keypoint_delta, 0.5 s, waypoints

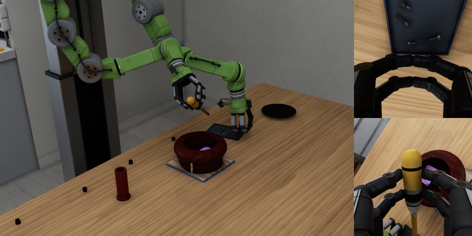R 34 668 1509, 35 59 -73, -85 52 1, 22, tips 19 -20 145, 18 18 145, -18 19 145, -18 -19 145. L 235 856 1629, 17 98 -8, 46 0 89, 0, tips 18 5 130, 18 -6 130, -18 -6 130, -18 6 130. Base. Camera 883, -2 43 90, 100 4 0

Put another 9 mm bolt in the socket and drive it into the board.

R516488458506433476528404456t500527487i500461477m499460475r499541475 L500500500t500492495i500512492m500514491r500486491 B500500500
